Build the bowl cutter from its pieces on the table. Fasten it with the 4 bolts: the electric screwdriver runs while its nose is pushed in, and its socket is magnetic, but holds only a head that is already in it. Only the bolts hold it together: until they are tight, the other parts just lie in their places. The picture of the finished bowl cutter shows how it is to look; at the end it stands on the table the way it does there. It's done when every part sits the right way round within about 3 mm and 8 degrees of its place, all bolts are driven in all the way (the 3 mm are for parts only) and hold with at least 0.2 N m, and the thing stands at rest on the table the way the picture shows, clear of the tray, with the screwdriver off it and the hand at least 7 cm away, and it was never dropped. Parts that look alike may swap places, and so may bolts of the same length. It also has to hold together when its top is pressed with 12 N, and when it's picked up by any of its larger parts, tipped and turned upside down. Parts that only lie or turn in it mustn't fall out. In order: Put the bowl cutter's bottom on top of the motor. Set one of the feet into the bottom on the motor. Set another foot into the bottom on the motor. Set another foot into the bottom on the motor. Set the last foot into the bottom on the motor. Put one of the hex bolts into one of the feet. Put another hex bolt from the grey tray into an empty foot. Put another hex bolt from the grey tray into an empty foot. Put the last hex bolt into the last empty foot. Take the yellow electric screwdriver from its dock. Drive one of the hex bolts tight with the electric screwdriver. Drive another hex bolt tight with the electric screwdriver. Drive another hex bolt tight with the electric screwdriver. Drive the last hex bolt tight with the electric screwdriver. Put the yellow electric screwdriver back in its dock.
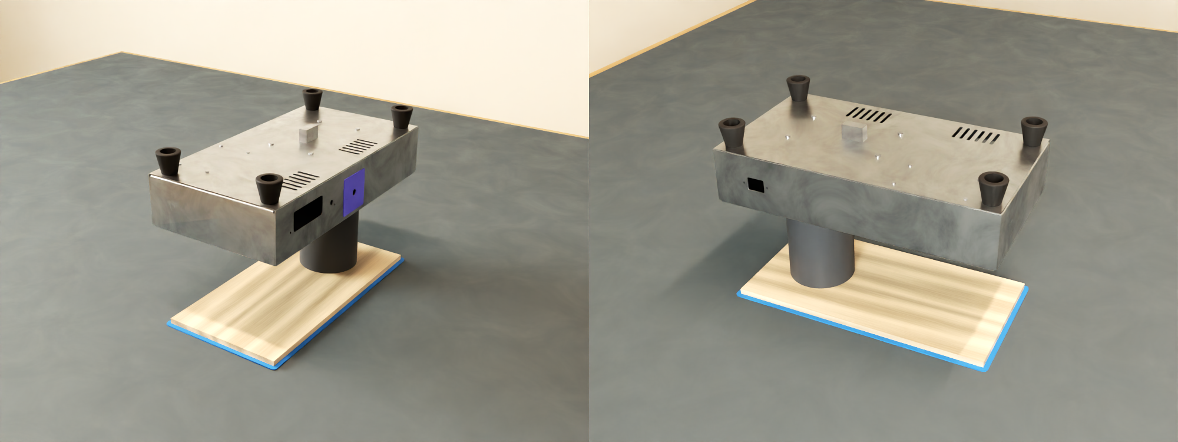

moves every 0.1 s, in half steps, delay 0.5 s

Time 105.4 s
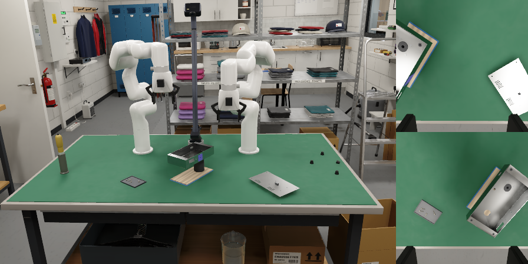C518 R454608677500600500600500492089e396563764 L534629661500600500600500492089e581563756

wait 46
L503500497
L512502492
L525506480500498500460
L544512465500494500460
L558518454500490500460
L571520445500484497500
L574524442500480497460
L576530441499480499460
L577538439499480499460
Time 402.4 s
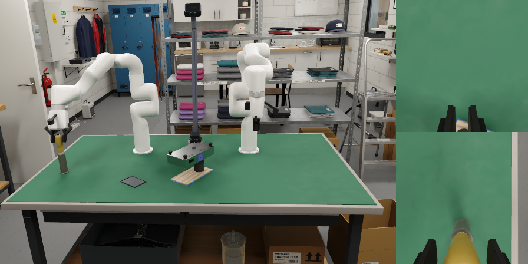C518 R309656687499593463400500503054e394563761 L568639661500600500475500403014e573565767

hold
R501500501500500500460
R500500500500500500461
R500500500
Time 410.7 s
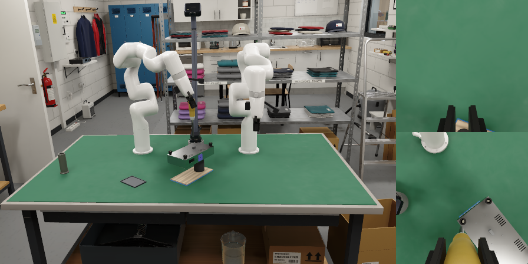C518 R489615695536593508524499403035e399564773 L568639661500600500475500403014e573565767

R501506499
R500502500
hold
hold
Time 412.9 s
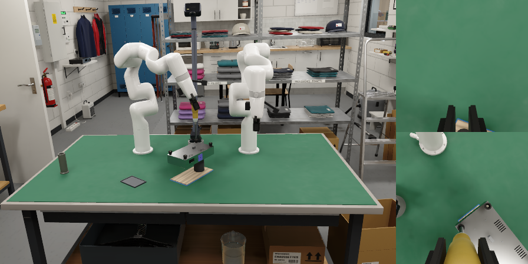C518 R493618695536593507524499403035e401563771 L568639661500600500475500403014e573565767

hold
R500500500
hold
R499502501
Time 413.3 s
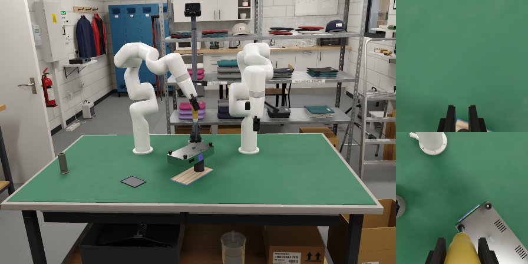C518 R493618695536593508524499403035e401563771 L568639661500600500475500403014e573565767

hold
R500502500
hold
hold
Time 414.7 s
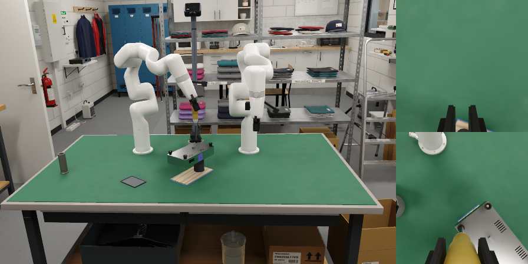C518 R493619695536593507524498403035e401563771 L568639661500600500475500403014e573565767

R498500504
hold
R499498501
hold
R500498500
hold
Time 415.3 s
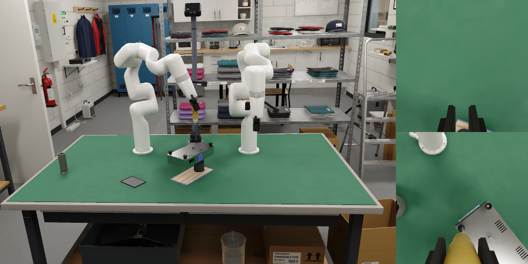C518 R493619695536593507524499403035e400563771 L568639661500600500475500403014e573565767

hold
hold
hold
hold
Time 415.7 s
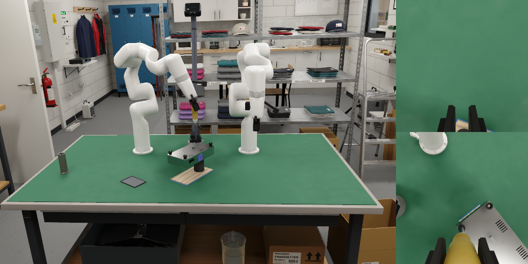C518 R493619695536593507524499403035e400563771 L568639661500600500475500403014e573565767

hold
hold
hold
hold
hold
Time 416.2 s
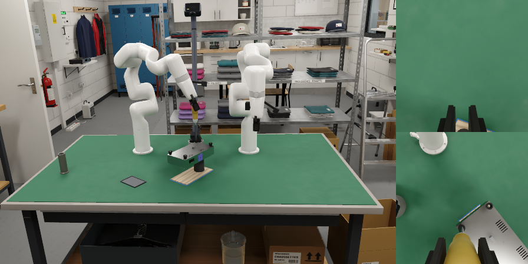C518 R493619695536593508524499403035e400563771 L568639661500600500475500403014e573565767

hold
R501500499
hold
hold
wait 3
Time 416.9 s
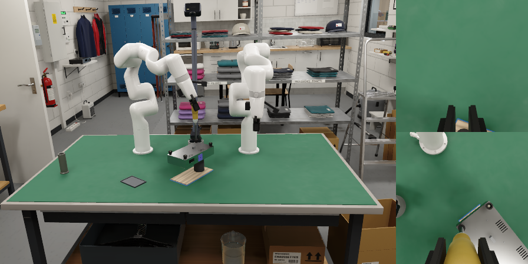C518 R493619695536593507524499403035e400563771 L568639661500600500475500403014e573565767

hold
hold
hold
hold
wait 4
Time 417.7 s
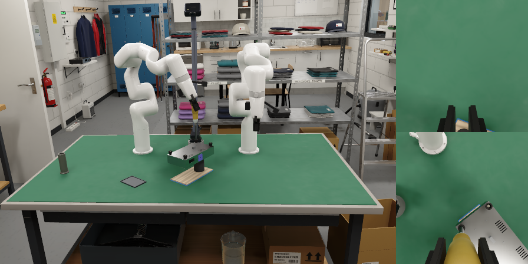C518 R493619695536593507524498403035e400563771 L568639661500600500475500403014e573565767

hold
R500504500
R500506500
R500508503
R500510503
R500510503
R500510503
R500512503
hold
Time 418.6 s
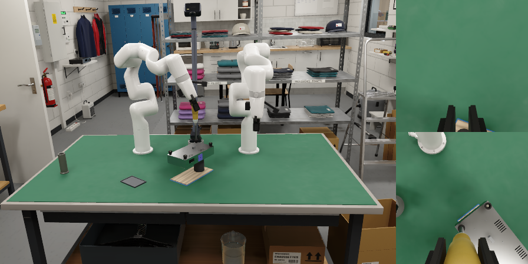C518 R493619695536593506523498403035e400563771 L568639661500600500475500403014e573565767

hold
R501512504
hold
R500512506
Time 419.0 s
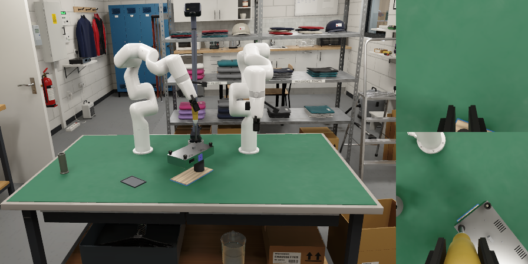C518 R493620695536593506523497403035e400563771 L568639661500600500475500403014e573565767

R500512506
hold
R501512504
R501514504
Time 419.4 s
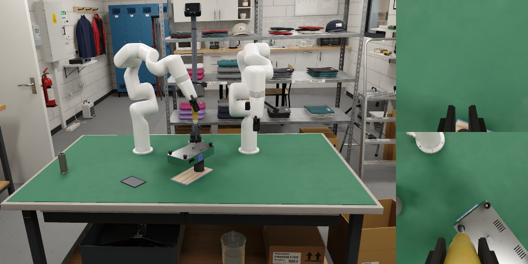C518 R493620694536593505523496403035e400563772 L568639661500600500475500403014e573565767

hold
hold
hold
hold
R500514506
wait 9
R501514504
hold
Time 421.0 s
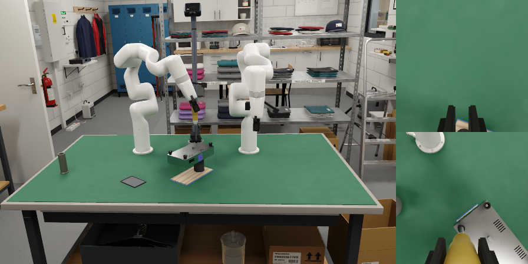C518 R493620695536593505523496403035e400563772 L568639661500600500475500403014e573565767

hold
hold
hold
hold
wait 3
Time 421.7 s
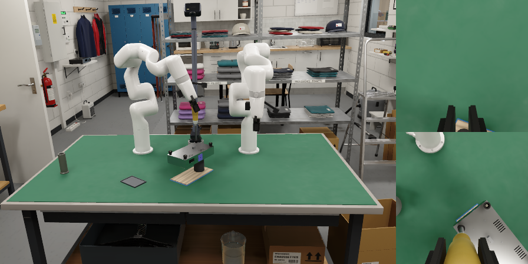C518 R493620694536593505523496403035e400563772 L568639661500600500475500403014e573565767

hold
hold
R500514506
hold
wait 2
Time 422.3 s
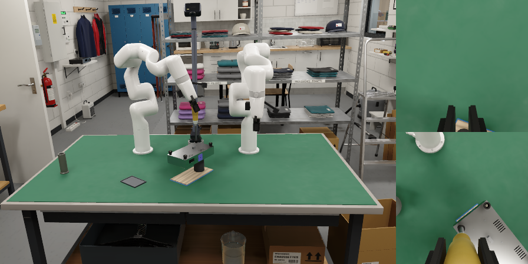C518 R493620694536593505523496403035e400563772 L568639661500600500475500403014e573565767

hold
hold
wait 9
R500516506
hold
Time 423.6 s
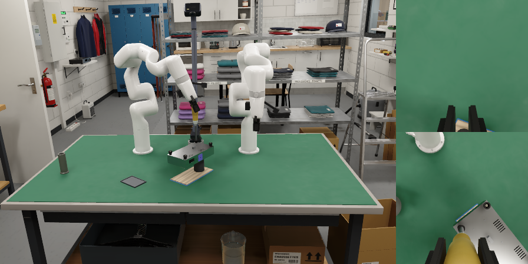C518 R493621694536593505523496403035e400563772 L568639661500600500475500403014e573565767

R500514506
hold
hold
hold
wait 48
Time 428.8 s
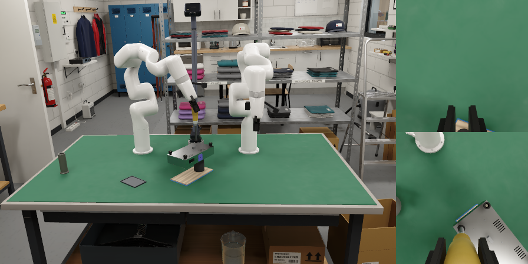C518 R493621694537593505523496403035e400563772 L568639661500600500475500403014e573565767

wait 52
R501512504
R501508504
R500506506
R500506506
R500506506
R501504504
hold
R500504506
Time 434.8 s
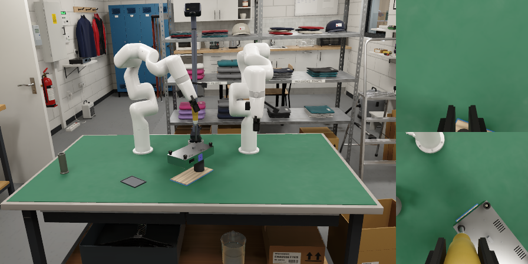C518 R493620694536593505523496403035e400563771 L568639661500600500475500403014e573565767

R500504506
hold
R501502504
hold
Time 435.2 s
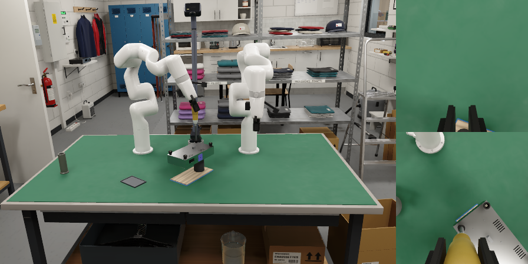C518 R493620694536593505523496403035e400563772 L568639661500600500475500403014e573565767

hold
hold
hold
hold
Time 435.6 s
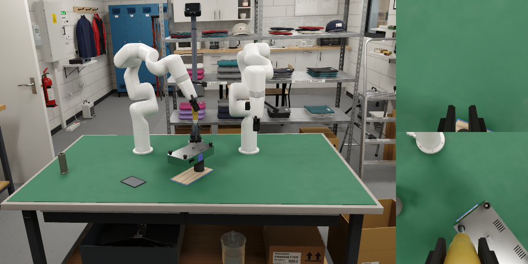C518 R493620695536593505523496403035e400563772 L568639661500600500475500403014e573565767

hold
hold
hold
hold
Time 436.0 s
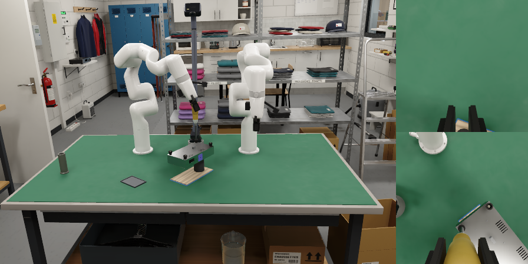C518 R494620695536593507524499403035e400563771 L568639661500600500475500403014e573565767

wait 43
R500504500
R500508500
hold
R499508499
R499508499
R499510499
R500510500
hold
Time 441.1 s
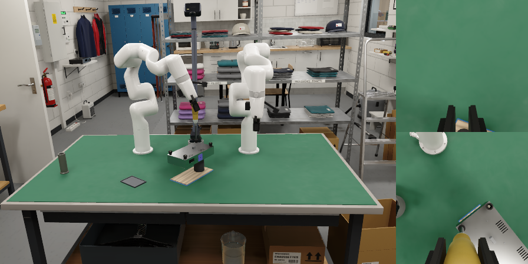C518 R493620695536593508524499403035e400563771 L568639661500600500475500403014e573565767

R500510500
hold
hold
R500510500
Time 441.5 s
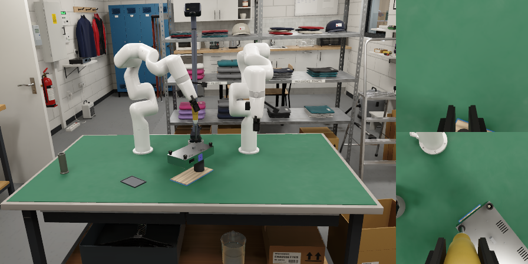C518 R493620695536593508524499403035e400563771 L568639661500600500475500403014e573565767

hold
hold
R500510500
hold
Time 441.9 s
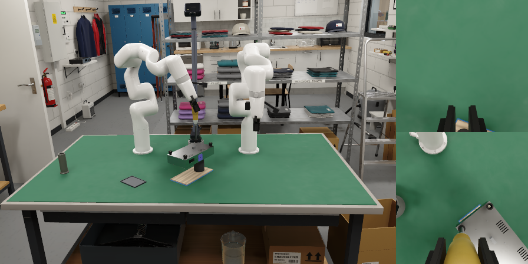C518 R493620695536593508524499403035e400563771 L568639661500600500475500403014e573565767

hold
R500510500
hold
R499510499
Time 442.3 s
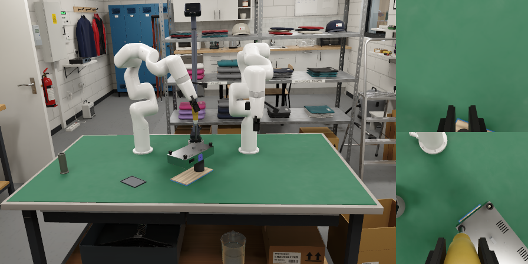C518 R494620695536593508524499403035e401563771 L568639661500600500475500403014e573565767

hold
R500510500
R500510500
hold
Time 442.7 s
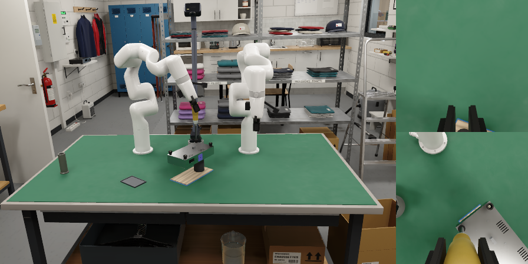C518 R494621695536593508524499403035e401563771 L568639661500600500475500403014e573565767

hold
hold
hold
hold
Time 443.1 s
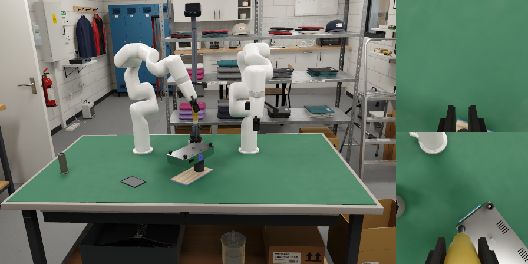C518 R493621695536593508524499403035e401563771 L568639661500600500475500403014e573565767

R500510500
hold
hold
hold
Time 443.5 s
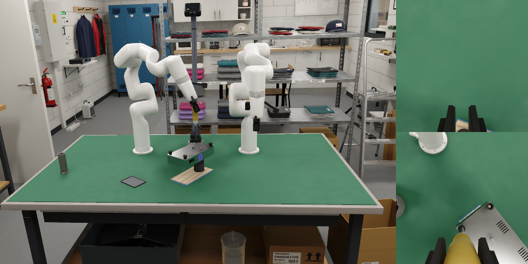C518 R494621695536593508524499403035e401563771 L568639661500600500475500403014e573565767

hold
R500510500
hold
hold
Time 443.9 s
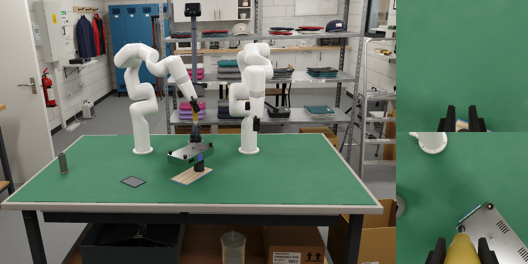C518 R494621695536593508524499403035e401563771 L568639661500600500475500403014e573565767

hold
R500510500
hold
hold
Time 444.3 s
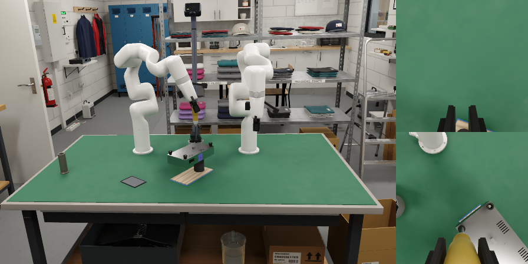C518 R494621695536593508524499403035e401563771 L568639661500600500475500403014e573565767

hold
hold
R499510501
hold
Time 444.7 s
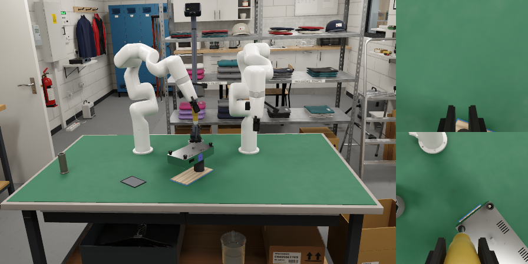C518 R494621695536593508524499403035e401563771 L568639661500600500475500403014e573565767

R500510500
hold
hold
hold
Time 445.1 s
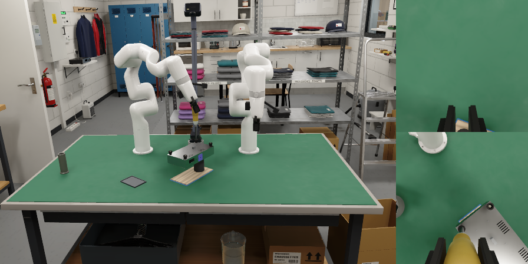C518 R494622695536593508524499403035e401563771 L568639661500600500475500403014e573565767

hold
R500510500
hold
hold
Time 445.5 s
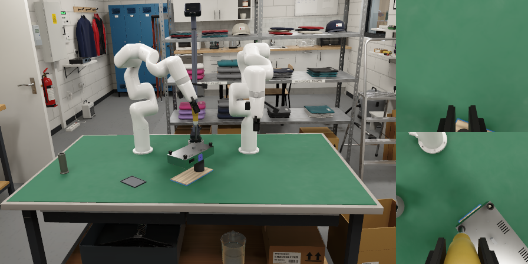C518 R494622695536593508524499403035e401563771 L568639661500600500475500403014e573565767

hold
hold
hold
hold
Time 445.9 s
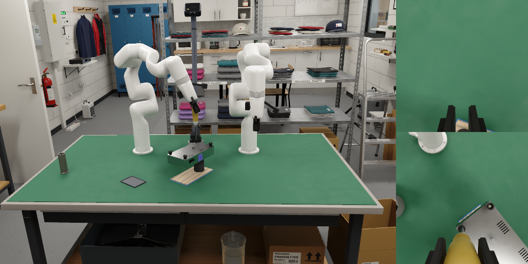C518 R494622695536593508524499403035e401563771 L568639661500600500475500403014e573565767

hold
R500510500
hold
hold
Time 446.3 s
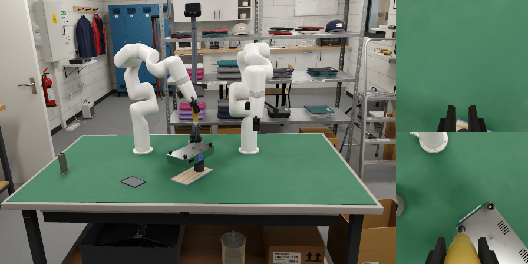C518 R494622695536593508525499403035e401563771 L568639661500600500475500403014e573565767

hold
hold
hold
hold
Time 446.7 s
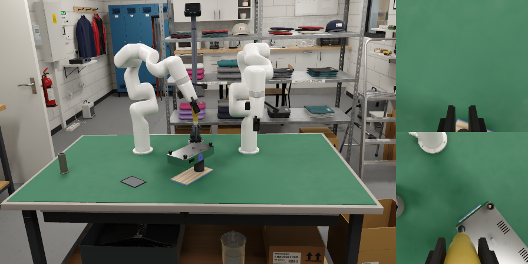C518 R494622695536593508524499403035e401563771 L568639661500600500475500403014e573565767

hold
hold
hold
hold
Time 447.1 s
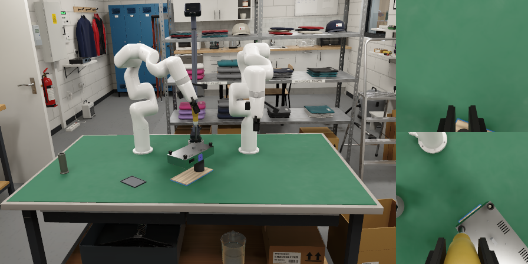C518 R494622695536593508524499403035e401563771 L568639661500600500475500403014e573565767

hold
hold
hold
hold
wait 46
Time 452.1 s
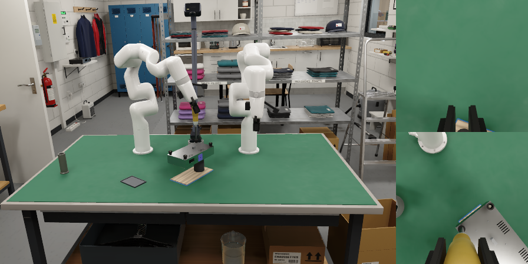C518 R494622695536593508524499403035e401563771 L568639661500600500475500403014e573565767

hold
hold
hold
hold
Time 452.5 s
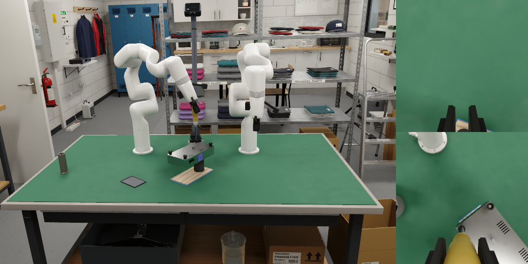C518 R494622695536593508524499403035e401563771 L568639661500600500475500403014e573565767

hold
R499508501
R499500501
R500488500
R501468499
R506446495
R519438482
R534456469
R551472455
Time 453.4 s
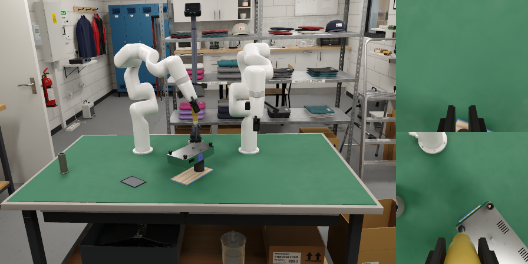C518 R493621695536593508524499403035e400563771 L568639661500600500475500403014e573565767

R559490451
R551512458501500499500
R535520470
R521520481
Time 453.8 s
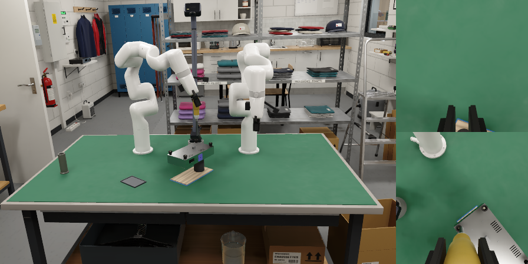C518 R496612693536593508524499403035e402563769 L568639661500600500475500403014e573565767

R510514493
R503504497
hold
hold
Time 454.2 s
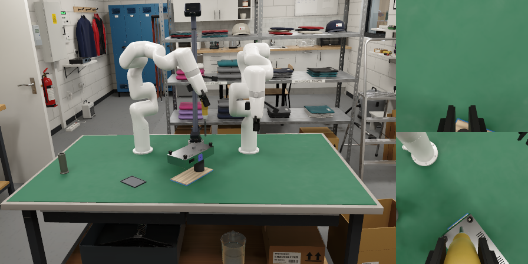C518 R507612684536593508524500403035e411562757 L568639661500600500475500403014e573565767

hold
hold
hold
hold
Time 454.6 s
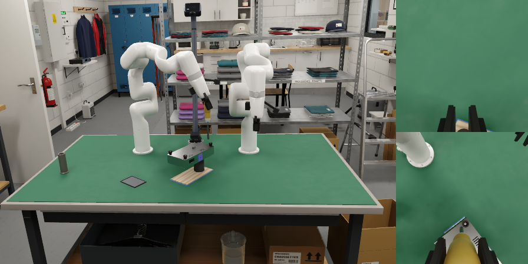C518 R509614682536593508524499403035e413562754 L568639661500600500475500403014e573565767

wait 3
R500498500
hold
R503500497
R509502492
R513504491
R513506491
R509506495
R506506497
R503504500
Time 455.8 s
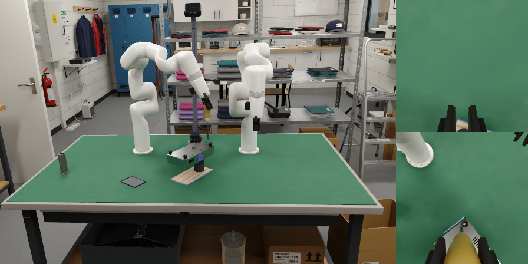C518 R510615681536593508524499403035e413562754 L568639661500600500475500403014e573565767

R500506500
hold
hold
hold
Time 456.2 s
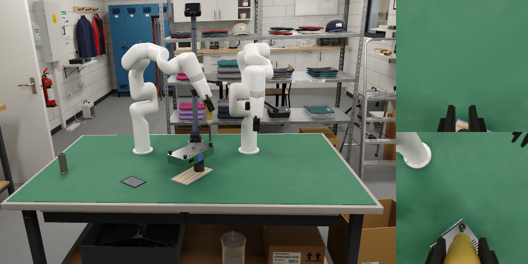C518 R512616680536593508524499403035e415563751 L568639661500600500475500403014e573565767

hold
hold
hold
hold
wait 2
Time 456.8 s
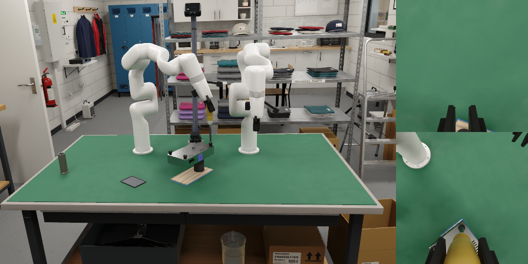C518 R512617680536593508524499403035e415563751 L568639661500600500475500403014e573565767

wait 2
R500500500
hold
R499502501
hold
R500500500
hold
R500500500
R500502500
hold
R500500500
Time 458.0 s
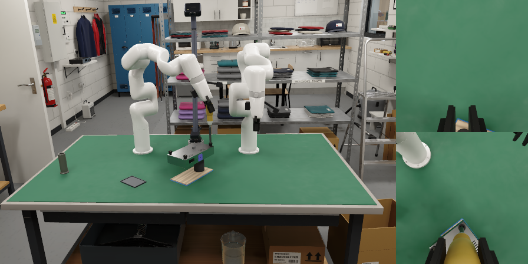C518 R512618680536593508524499403035e415563751 L568639661500600500475500403014e573565767

R500500500
hold
R500500500
R500500500
R500502500
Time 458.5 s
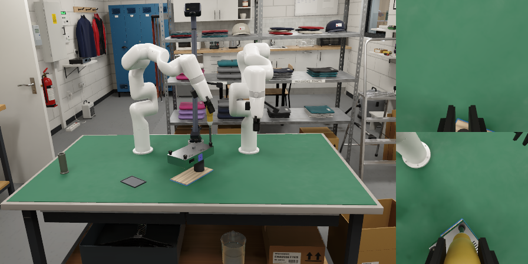C518 R512618680536593508524499403035e415563751 L568639661500600500475500403014e573565767

hold
hold
hold
hold
